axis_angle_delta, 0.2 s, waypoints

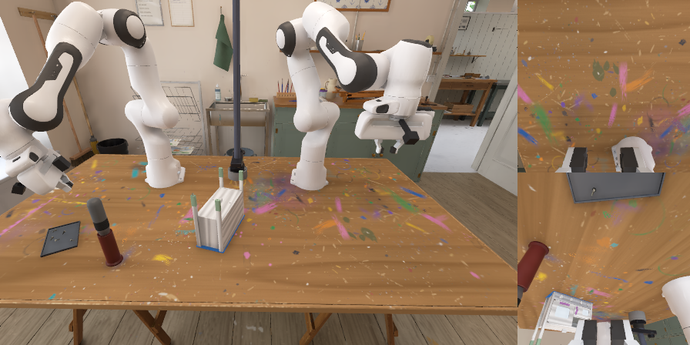R 454 -493 201, -19 42 -89, -90 -43 -1, 11. L 430 491 330, 1 0 -100, 0 -100 0, 27. Camera 1107 108 591, -89 0 -45, -1 100 1

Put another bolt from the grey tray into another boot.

right position: -0.5 -3.6 -2.3; rotation: -0.05 0.06 1.00 9.0
left position: 0.0 0.0 0.0
